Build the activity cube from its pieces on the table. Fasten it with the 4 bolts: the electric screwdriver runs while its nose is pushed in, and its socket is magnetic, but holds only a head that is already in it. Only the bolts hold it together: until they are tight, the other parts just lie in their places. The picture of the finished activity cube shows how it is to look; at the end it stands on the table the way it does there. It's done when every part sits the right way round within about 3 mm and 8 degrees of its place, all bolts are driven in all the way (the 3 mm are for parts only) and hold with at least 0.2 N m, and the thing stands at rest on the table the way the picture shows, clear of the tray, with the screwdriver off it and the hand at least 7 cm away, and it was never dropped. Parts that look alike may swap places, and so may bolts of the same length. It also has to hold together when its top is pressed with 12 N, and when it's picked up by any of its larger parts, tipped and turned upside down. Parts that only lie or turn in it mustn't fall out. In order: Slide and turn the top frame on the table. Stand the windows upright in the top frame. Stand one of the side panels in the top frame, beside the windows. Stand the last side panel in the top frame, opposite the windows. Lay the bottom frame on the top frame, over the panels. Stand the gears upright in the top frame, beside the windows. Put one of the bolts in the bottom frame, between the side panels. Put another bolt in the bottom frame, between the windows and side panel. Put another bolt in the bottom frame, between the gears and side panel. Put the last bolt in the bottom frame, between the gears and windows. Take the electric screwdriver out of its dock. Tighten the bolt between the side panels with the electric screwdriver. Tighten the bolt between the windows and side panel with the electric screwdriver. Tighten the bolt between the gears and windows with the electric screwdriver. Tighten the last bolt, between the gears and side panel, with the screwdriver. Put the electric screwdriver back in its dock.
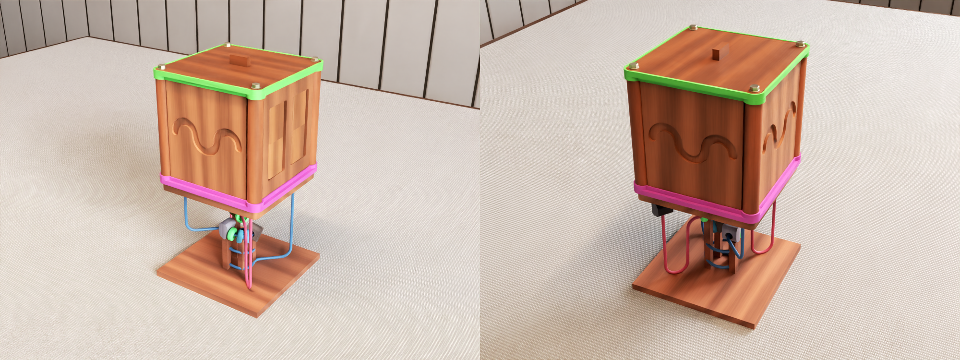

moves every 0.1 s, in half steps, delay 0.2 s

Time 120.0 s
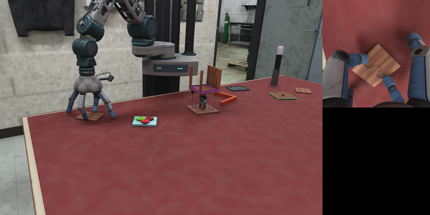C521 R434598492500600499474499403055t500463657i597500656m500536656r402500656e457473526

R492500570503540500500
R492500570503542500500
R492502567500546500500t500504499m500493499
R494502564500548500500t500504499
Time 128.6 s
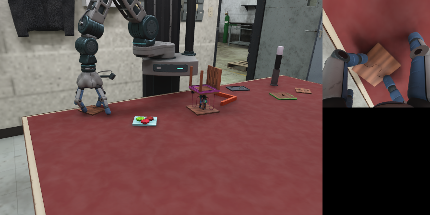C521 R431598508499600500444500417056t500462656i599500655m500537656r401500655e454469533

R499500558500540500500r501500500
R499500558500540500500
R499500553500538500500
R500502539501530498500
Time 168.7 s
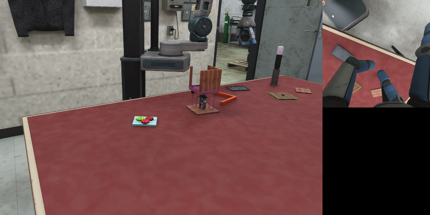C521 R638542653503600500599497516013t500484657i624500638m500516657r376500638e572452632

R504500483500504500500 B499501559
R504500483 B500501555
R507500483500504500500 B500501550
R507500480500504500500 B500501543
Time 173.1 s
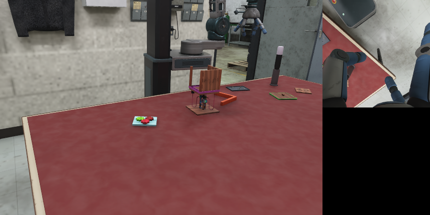C521 R654528679503600501586496551069t500456658i624500638m500544658r376500638e587452650

R513470402497484500500
R522480403496484502500
R528488405498484503500
R533496408499486502500
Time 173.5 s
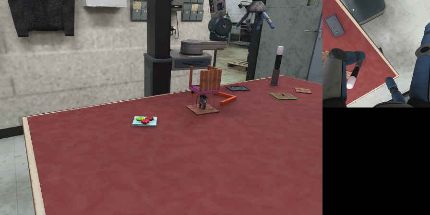C521 R655520658503600501579497562072t500454658i624500638m500545658r376500638e582453643

R537504409498486499500
R542512412498486499500
R547520416497486500500
R553530418498486499500
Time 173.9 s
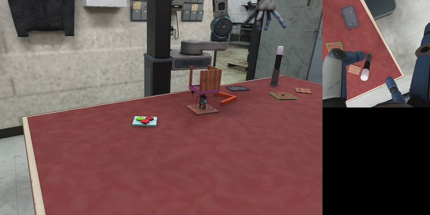C521 R661519638502600501571498571072t500454658i624500638m500545658r376500638e588452638

R557536423498486499500
R558544428498486499500
R560550435498486499500
R560556442498486499500
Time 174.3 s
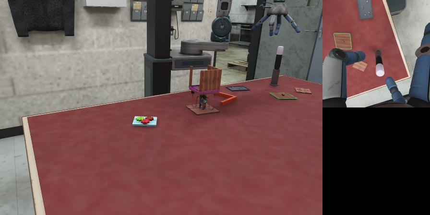C521 R672524620501600501563499578072t500454658i624500638m500545658r376500638e601451631

R561562448498488499500
R563566456498488499500
R561570462500488497500
R561574469500488497500
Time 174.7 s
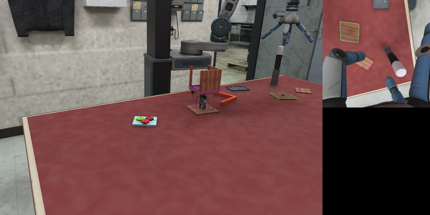C521 R683534608500600501555500584072t500454658i624500638m500545658r376500638e616455623

R559578475498488499500
R558582480498490499500
R556584486498490496500
R556584490498490496500
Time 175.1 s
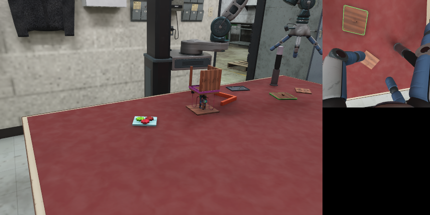C521 R695550600500600501547500588072t500454658i624500638m500545658r376500638e632463617

R553584498498490499500
R548582502498492499500
R539568503500494497500
R529546504500496497500
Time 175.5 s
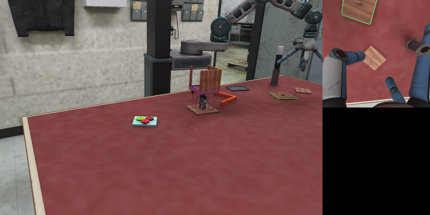C521 R707567596500600500540500592072t500454658i624500638m500545658r376500638e645477614

R517526504
R508512503500498497500
hold
hold
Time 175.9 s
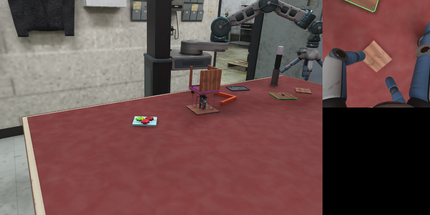C521 R714581596500600500536500593072t500454658i624500638m500545658r376500638e651486614

hold
hold
hold
hold
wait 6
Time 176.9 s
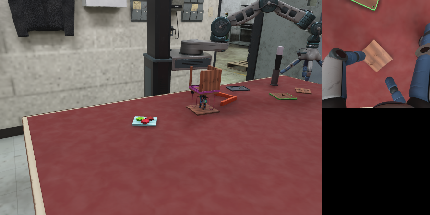C521 R715581597501600500535500594072t500454658i624500638m500545658r376500638e651486614

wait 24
R500498500500502500500
R501498498500510500500
R503500500500520500500
R503504500499534502500
R501506498499546502500
R500508500500554500500
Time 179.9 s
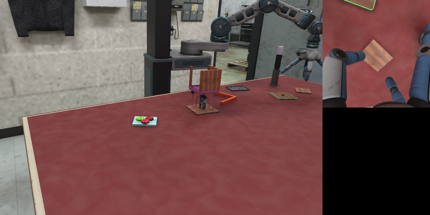C521 R715581596501600500542500591072t500454658i624500638m500545658r376500638e651486614

R502508501500558500500
R502508501500560500500
R502508501500560500500
R500508500500560500500
